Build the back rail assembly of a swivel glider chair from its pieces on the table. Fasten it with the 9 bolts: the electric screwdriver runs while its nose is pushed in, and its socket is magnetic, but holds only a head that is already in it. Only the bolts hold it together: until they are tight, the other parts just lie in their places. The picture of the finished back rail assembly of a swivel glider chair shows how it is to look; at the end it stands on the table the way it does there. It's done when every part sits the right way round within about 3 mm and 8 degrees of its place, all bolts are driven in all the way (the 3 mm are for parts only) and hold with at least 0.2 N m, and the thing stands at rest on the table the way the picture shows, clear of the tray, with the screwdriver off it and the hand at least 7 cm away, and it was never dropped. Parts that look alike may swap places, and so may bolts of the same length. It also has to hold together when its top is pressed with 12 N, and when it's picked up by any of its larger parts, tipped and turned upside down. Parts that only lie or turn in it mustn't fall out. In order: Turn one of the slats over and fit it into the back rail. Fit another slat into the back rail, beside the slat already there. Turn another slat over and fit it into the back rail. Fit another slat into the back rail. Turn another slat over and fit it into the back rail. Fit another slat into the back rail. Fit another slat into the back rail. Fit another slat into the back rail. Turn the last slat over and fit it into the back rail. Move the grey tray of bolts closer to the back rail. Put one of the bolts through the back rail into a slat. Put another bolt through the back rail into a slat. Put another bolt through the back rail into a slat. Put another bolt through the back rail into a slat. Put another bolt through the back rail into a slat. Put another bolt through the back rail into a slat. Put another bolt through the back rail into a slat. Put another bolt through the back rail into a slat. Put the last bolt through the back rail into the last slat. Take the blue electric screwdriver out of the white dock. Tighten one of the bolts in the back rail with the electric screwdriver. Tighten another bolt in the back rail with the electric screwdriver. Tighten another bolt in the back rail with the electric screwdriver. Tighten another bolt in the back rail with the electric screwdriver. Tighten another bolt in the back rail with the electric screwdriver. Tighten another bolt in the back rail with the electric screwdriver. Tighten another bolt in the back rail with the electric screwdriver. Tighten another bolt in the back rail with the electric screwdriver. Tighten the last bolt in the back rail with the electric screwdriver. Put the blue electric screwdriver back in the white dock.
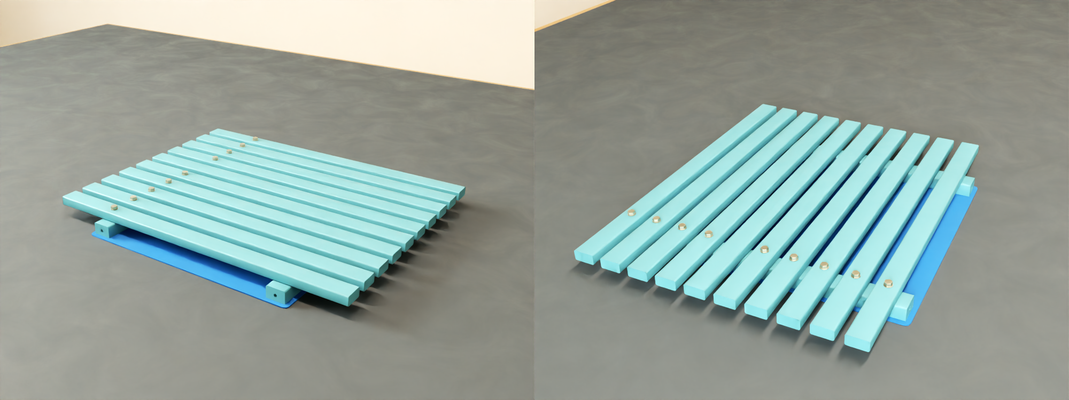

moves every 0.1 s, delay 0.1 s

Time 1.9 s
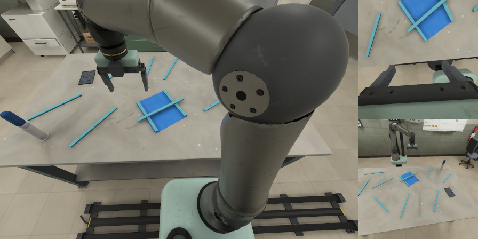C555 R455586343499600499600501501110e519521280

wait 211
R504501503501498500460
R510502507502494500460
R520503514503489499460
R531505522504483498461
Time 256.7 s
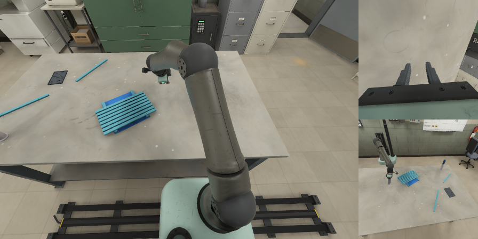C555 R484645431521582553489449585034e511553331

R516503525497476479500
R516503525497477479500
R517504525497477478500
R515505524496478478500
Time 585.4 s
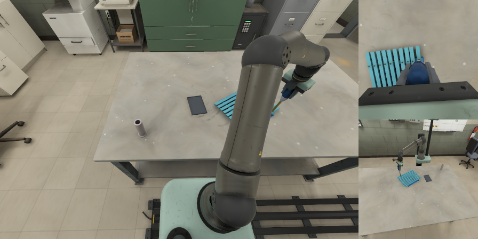C555 R639630380521597513550501413033e550548329

R500499499
R500495499
R500489500
R499483502
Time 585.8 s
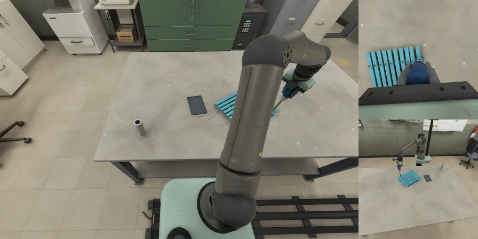C555 R638629380521597513550501413033e550547328

R496483508
R493490514
R493494514
R495497510
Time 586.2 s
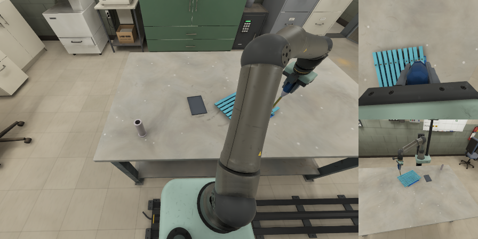C555 R637623384521597513550501413033e549547328

R498498505
hold
R500499500
hold
hold
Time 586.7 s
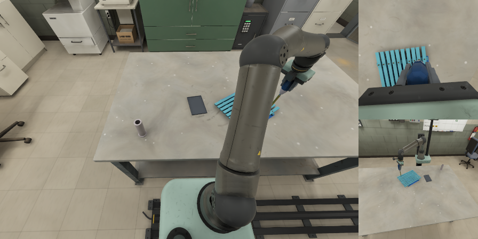C555 R636623386521597513550501413033e549548329

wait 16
R498501500
R496504499
R497505499
R499504500
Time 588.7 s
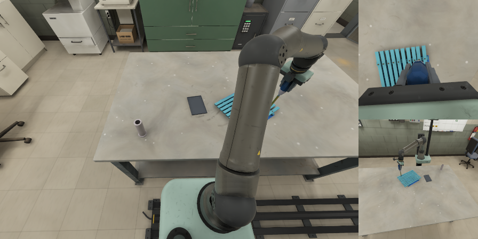C555 R635624386521597513550501413033e548547329

R500503500
R500502500
R500501500
R500501500
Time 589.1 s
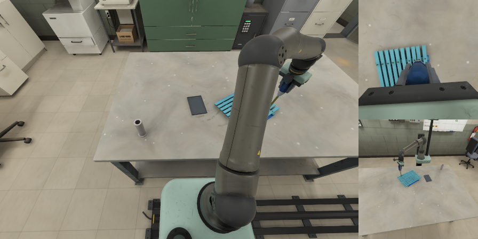C555 R635626386521597513550501413033e548548330

R500501500
hold
R500500500
R500500499
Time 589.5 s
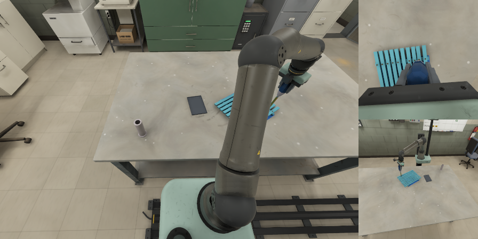C555 R635627386521597513550501413033e548548330

R500501499
R500501500
hold
R501500500
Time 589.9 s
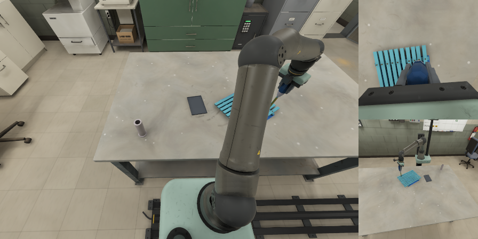C555 R635627386521597513550501413033e549548330

R501502500
R500503500
R500504500
R500504500
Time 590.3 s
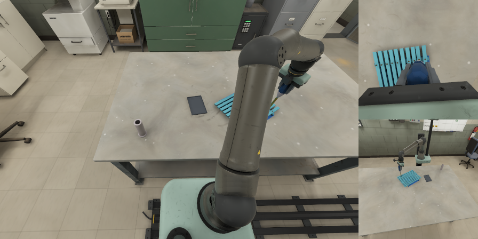C555 R635628386521597513550501413033e549548330

R501504500
hold
R500503500
hold
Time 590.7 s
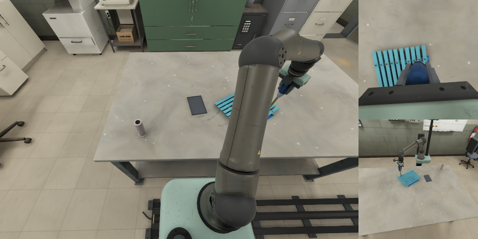C555 R635628386521597513550501413033e549549330

hold
hold
hold
hold
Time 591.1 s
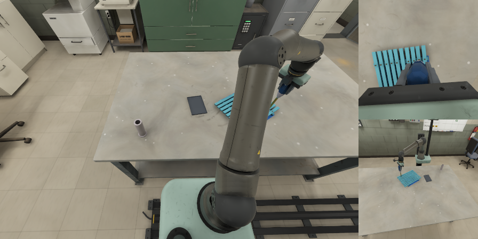C555 R635628386521597513550500413033e549549330

hold
hold
hold
R500502501
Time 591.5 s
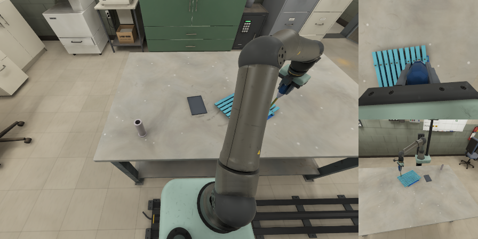C555 R635628386521597513550500413033e549549330

R500499501
R500496501
R500496500
hold
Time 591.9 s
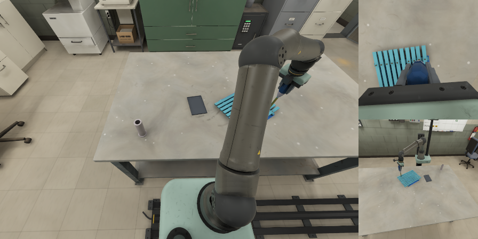C555 R635627386521597513550501413033e549548330

R500498500
hold
hold
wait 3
R500499498
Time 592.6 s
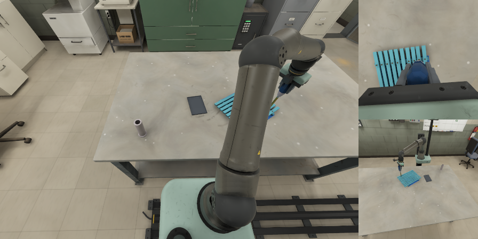C555 R635627386521597513550501413033e549548330

hold
R500499498
hold
R500498499
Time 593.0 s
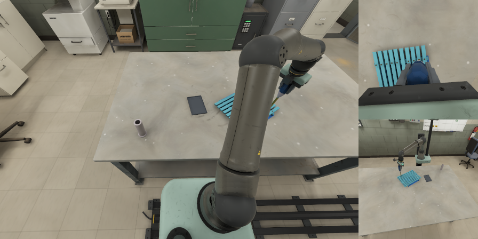C555 R635627385521597513550501413033e549548329

hold
R500500500
R500502501
R499503501
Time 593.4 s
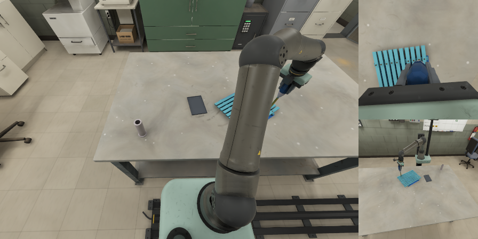C555 R635627385521597513550501413033e549548329

R499503500
R499503500e498503504
R499504500
hold
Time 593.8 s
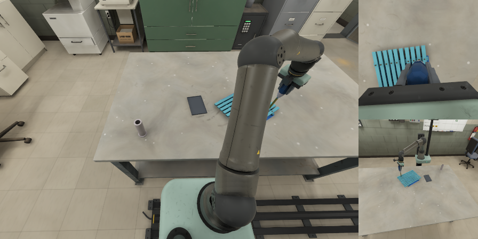C555 R635628386521597513550501413033e548549330

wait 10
R500503500
R500505500
hold
hold
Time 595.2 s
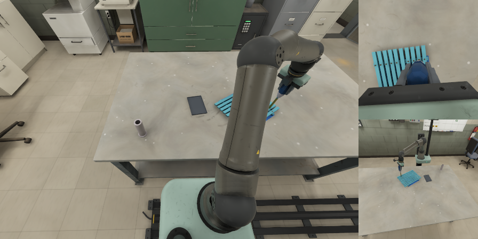C555 R635629386521597513550501413033e548549331

hold
hold
hold
hold
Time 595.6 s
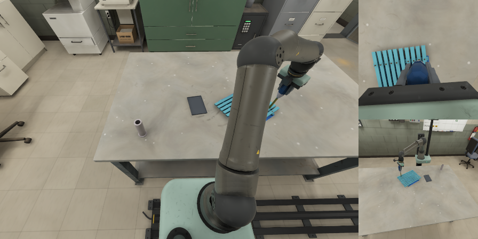C555 R635629386521597513550501413033e548549331

R500504500
hold
hold
hold
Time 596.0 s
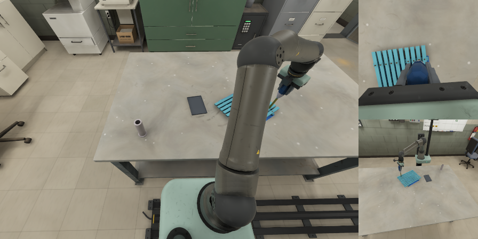C555 R635629386521597513550501413033e548549331

R500504500
R500505500
hold
R500504499
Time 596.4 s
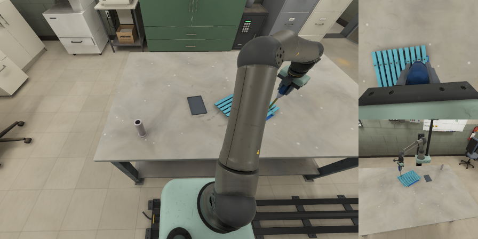C555 R635629386521597513550501413033e549549331

hold
R500504500
hold
hold
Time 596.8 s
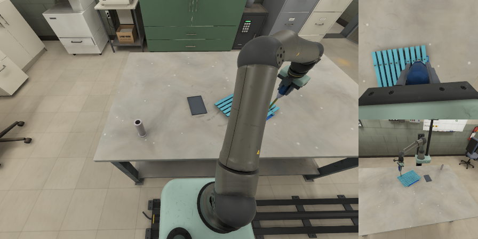C555 R635629386521597513550501413033e549549331

hold
hold
R500504500
hold
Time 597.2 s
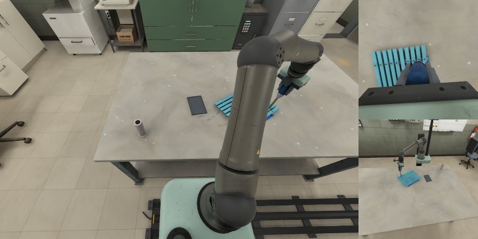C555 R635629386521597513550501413033e549549331

hold
R499504500
hold
hold
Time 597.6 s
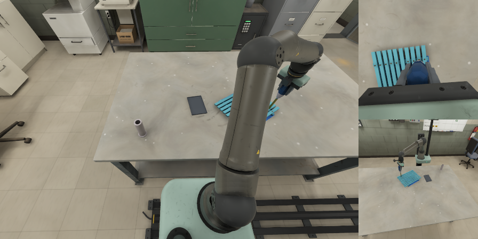C555 R635629386521597513550501413033e548549331

R500504500
hold
hold
hold
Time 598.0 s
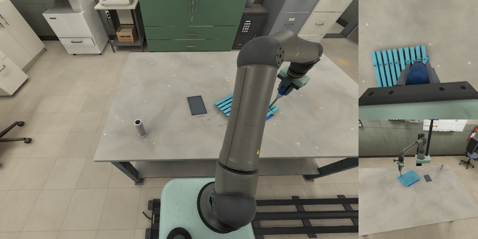C555 R635629386521597513550501413033e548549331

R500504500
hold
hold
hold
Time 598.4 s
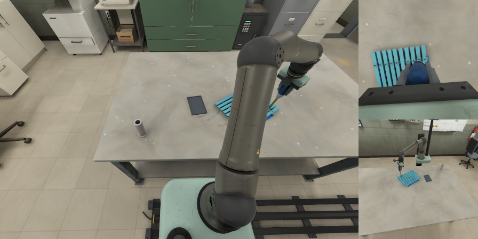C555 R635630386521597513550501413033e548549331

R500504500
hold
hold
R500504499
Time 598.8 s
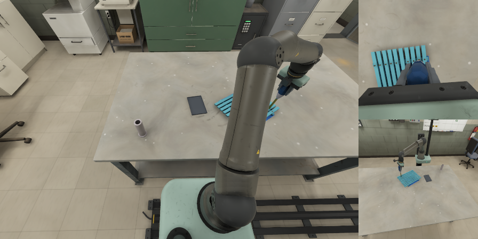C555 R635630386521597513550501413033e549549331

hold
hold
hold
hold
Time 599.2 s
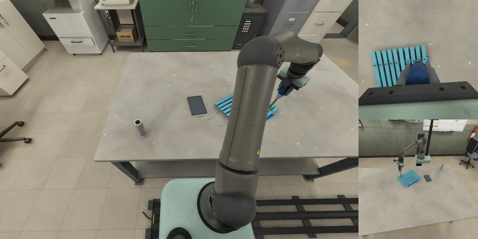C555 R635630386521597513550501413033e549549331

hold
hold
hold
hold
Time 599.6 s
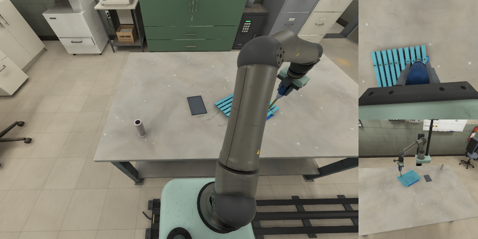C555 R635630386521597513550501413033e549549331

hold
hold
hold
hold
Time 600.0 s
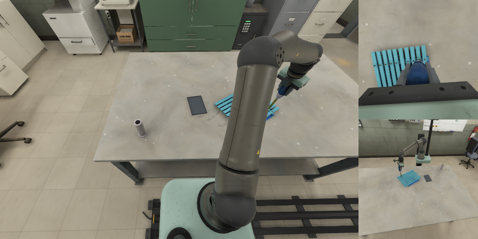C555 R635630386521597513550501413033e549549331

hold
hold
R500504500
R499505500
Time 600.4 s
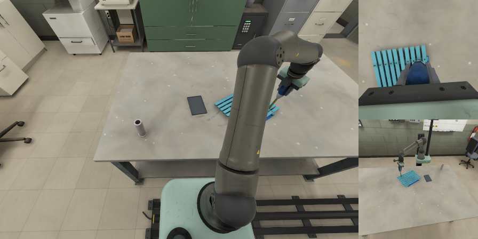C555 R635630386521597513550501413033e549549331

hold
hold
hold
R500504500
